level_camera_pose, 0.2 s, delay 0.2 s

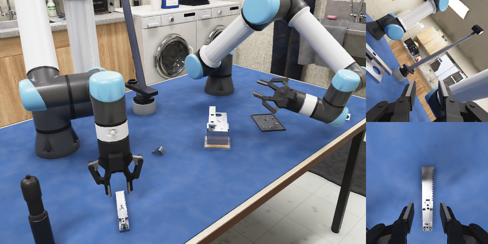R -172 520 697, 0 100 0, 97 0 25, 42. L 278 419 1126, -92 -26 30, 37 -84 40, 37. Camera 592, -1 44 90, 100 1 0
R457630424500600500597500525042 L570605532408474530537416540037

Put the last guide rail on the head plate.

R457631424500600499597500525042
